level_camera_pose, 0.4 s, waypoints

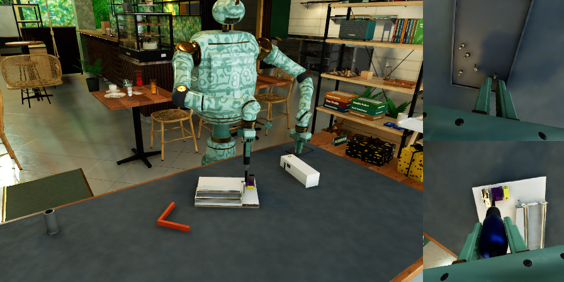R 156 562 1206, -1 100 0, 3 0 -100, 35. L 494 720 1555, -3 100 -1, 62 0 -79, 10. Base. Camera 1505, 0 39 92, 100 0 0
R539641551499600500503500400035 L624680639497600499562500421010 B500500500

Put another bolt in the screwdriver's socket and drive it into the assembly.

R539641551499600500503500400024 L623681639497600498561500421010
